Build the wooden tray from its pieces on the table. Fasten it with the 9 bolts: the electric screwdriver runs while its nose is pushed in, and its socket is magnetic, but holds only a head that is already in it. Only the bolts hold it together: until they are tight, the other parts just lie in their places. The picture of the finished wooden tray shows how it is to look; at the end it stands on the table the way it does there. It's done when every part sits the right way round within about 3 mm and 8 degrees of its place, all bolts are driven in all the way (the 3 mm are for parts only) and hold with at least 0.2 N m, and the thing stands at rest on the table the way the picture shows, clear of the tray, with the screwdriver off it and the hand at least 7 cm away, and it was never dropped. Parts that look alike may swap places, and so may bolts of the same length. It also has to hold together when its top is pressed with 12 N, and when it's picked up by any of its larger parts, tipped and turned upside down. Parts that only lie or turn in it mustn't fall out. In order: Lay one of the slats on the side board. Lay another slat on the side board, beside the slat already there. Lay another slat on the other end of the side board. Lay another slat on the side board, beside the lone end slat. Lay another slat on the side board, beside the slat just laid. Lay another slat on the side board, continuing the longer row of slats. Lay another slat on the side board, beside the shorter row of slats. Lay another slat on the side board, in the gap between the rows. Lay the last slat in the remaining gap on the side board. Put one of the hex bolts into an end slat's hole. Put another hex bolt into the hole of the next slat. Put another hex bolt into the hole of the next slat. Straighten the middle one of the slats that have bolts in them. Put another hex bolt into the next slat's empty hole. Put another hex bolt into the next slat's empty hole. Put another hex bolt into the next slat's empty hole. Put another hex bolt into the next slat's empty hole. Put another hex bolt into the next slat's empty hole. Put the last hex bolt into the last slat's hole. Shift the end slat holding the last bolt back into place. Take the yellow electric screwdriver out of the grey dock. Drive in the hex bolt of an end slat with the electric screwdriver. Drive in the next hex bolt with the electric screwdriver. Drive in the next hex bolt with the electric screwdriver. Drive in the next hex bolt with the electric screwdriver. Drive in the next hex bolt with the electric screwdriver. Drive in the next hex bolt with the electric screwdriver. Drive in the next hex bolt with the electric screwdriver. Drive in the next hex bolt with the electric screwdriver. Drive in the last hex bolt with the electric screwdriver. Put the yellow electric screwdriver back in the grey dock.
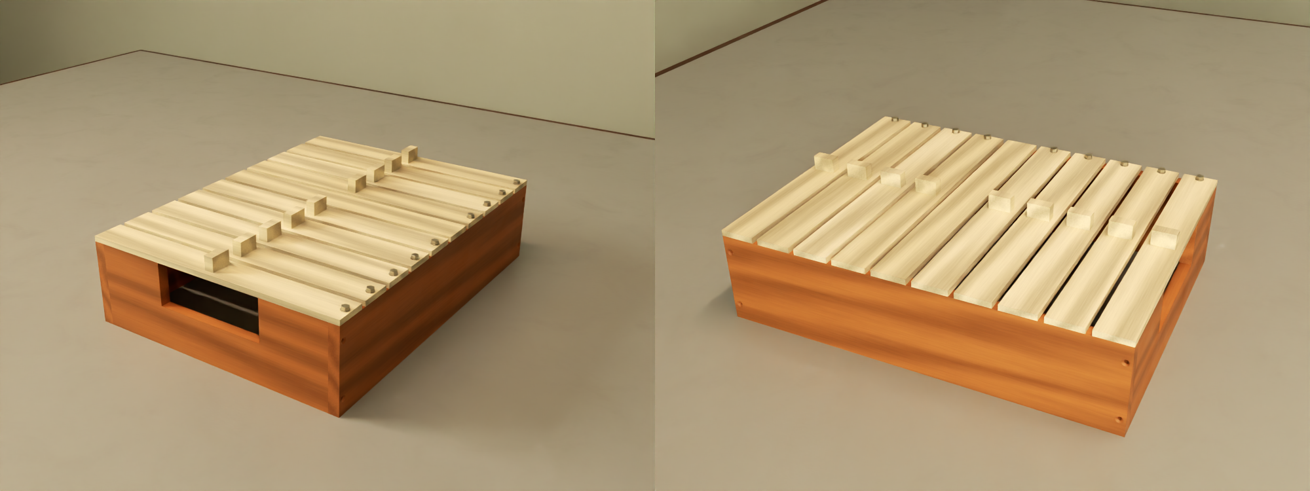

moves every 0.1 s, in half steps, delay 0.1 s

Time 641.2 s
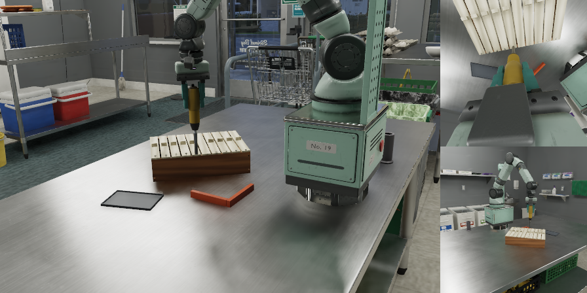C518 R480570567500600500598500517037e534453549

hold
hold
hold
hold
hold
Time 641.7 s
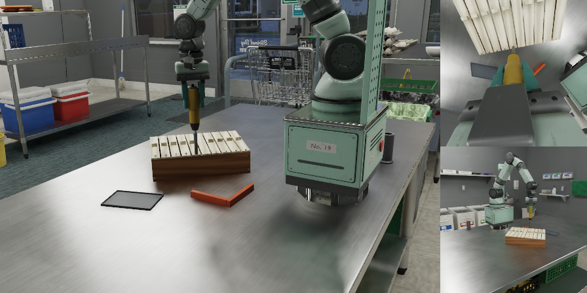C518 R480570567500600500598500517037e534453548

hold
hold
hold
R497506499500500496500
R488502498502500490500
